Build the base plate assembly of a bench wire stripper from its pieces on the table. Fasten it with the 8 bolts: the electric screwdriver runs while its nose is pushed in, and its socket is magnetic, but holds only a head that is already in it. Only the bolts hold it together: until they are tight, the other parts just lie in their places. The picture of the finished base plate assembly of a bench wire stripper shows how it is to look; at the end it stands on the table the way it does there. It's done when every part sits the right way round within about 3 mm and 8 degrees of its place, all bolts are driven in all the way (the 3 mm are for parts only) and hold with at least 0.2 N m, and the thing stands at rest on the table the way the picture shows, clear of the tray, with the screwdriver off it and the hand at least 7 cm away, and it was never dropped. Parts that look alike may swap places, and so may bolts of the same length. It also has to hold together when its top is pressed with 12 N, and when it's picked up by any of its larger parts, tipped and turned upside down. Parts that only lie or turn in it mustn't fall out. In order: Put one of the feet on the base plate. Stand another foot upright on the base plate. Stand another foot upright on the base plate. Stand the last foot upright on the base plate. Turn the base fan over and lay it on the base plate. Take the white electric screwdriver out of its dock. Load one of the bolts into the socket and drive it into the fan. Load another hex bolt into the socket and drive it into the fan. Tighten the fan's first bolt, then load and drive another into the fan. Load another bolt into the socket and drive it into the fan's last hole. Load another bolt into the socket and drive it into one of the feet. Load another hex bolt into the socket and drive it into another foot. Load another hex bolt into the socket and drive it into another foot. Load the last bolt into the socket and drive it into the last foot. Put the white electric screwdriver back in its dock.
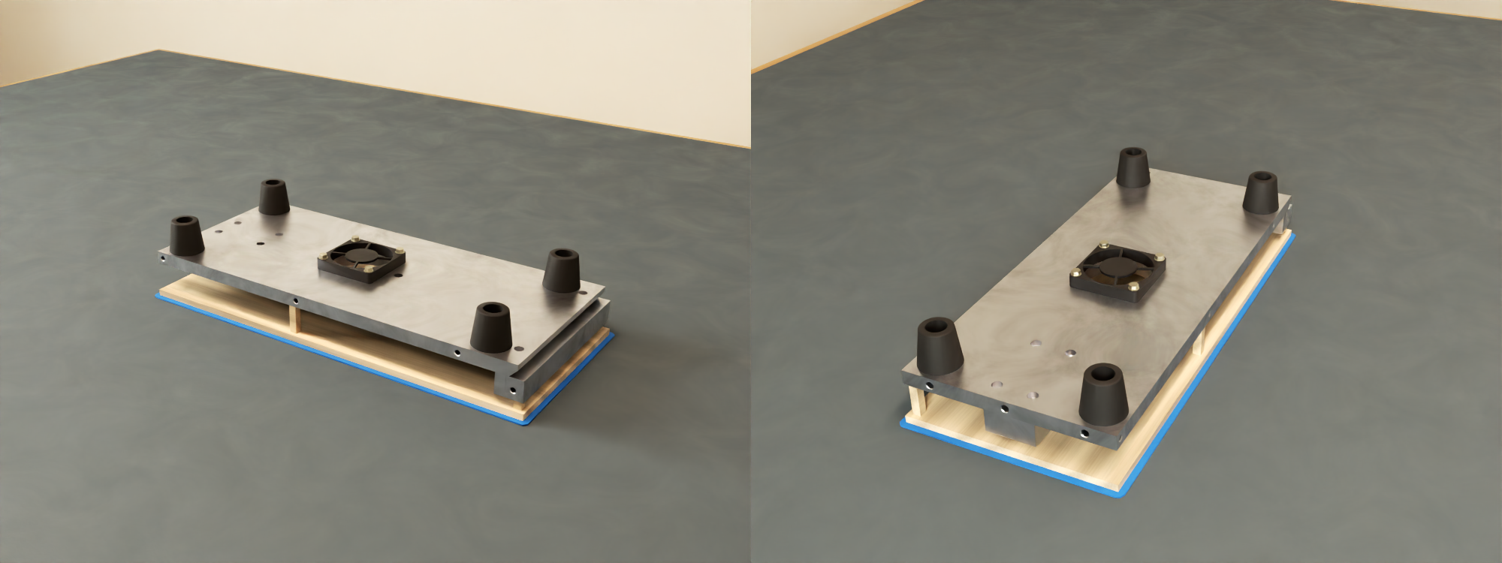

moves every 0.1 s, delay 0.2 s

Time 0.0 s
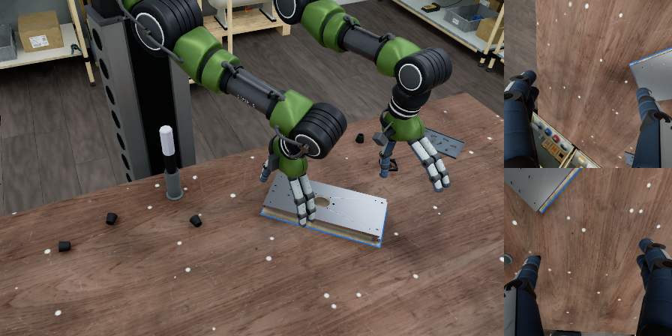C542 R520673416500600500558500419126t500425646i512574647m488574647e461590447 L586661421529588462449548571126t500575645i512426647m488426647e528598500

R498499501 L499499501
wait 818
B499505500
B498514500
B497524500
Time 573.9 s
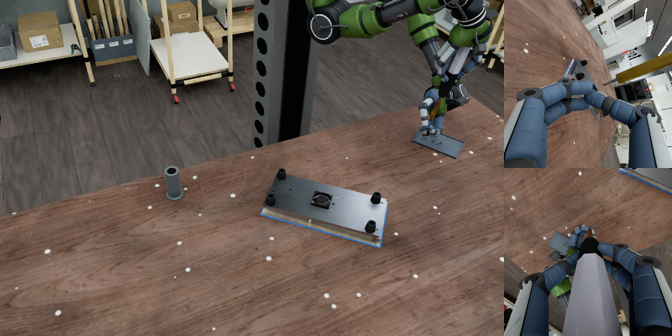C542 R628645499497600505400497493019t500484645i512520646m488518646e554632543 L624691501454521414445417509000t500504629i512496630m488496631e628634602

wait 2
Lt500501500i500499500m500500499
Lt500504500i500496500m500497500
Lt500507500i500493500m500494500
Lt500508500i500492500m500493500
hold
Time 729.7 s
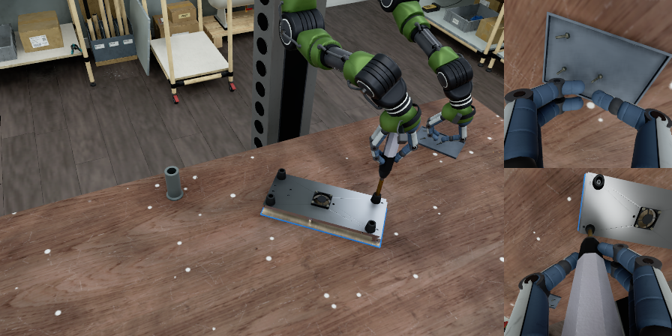C542 R588681459502600500400502507019t500484645i512520646m488518646e534636539 L651723530481598508589520460009t500513629i512488630m488488631e618638610

hold
hold
hold
hold
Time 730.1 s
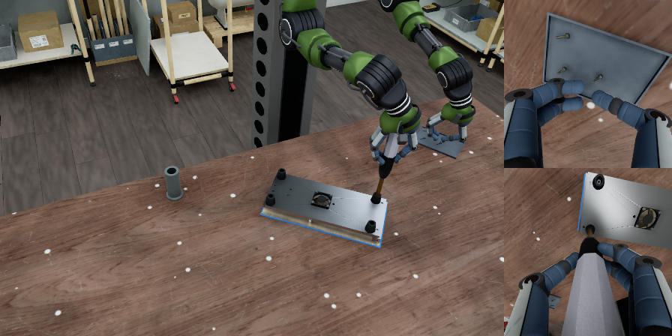C542 R588681459502600500400502507019t500484645i512520646m488518646e534636539 L651723530481598508589520460009t500513629i512488630m488488631e618638610

hold
R499502502
R499503502
R499504502
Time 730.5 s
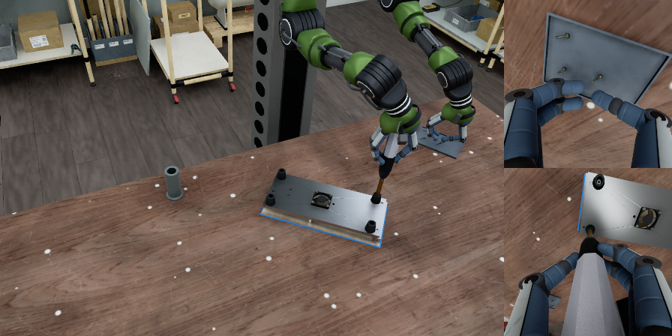C542 R588681459502600500400502507019t500484645i512520646m488518646e534636539 L651723530481598508589520460009t500513629i512488630m488488631e618638610

L500501501
L501505500t500498499i500502499m500502499
R500504501 L501509500t500496497i500503498m500504498
L501511499t500494497i500504498m500505498
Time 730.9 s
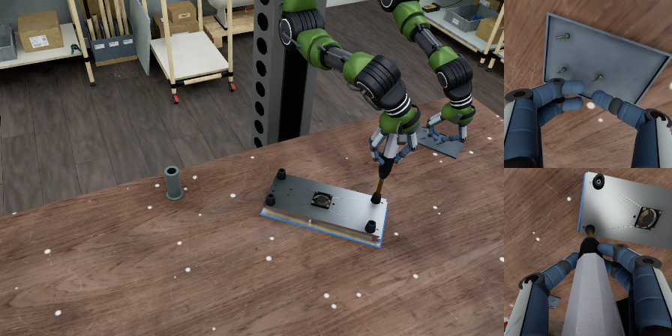C542 R587681459502600499400502507019t500484645i512520646m488518646e534636539 L651723530481598508589520460008t500513629i512488630m488488630e618638610

L501511499i500504499
L500510500
R499504501 L500508500t500503503i500499502m500498502
L500506501m500498502
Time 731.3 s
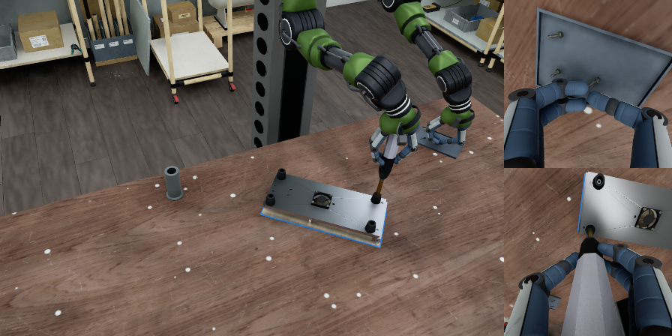C542 R588682459502600500400502507019t500484645i512520646m488518646e534636539 L652727530481598508589521460000t500507626i512492629m488492629e619637608

L500505501t500498503i500503502m500503502
L499504501
R500504502 L499504501t500496501i500504500m500505500
L499504501t500499500i500502499m500502499
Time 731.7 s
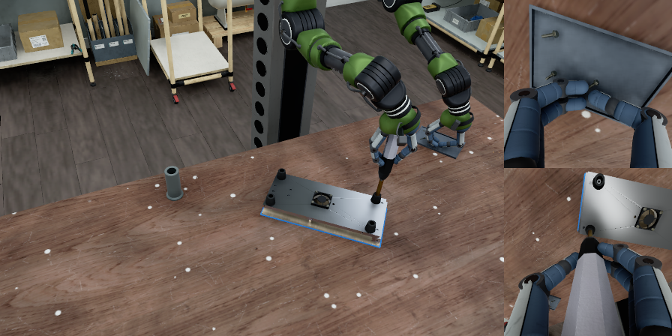C542 R588682459502600500400502507019t500484645i512520646m488518646e534636539 L652729530481598508589520460000t500508629i512493631m488492631e619637607

L499504502t500498499i500504498m500504498
R499504501 Lt500496498i500505497m500505497
L499502502
R499504501 L499500502t500499500i500502499m500502499
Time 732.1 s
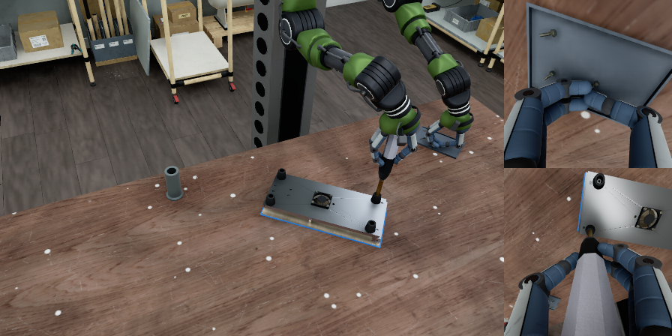C542 R588682459502600499400502507019t500484645i512520646m488518646e534636539 L652729529481598508589520460000t500504627i512497630m488496630e620637606

L499497502i500501500
L499494502
L499491501
L500489500i500502499
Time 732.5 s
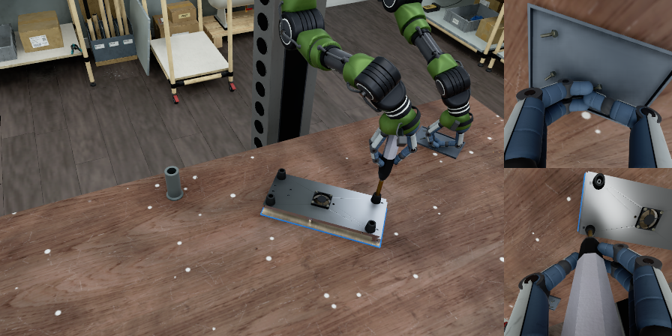C542 R588682459502600500400502507019t500484645i512520646m488518646e534636539 L652729530481598508589520460000t500504628i512497630m488496630e619637607

L500489501
L500491501
R500504502 L500493501
hold
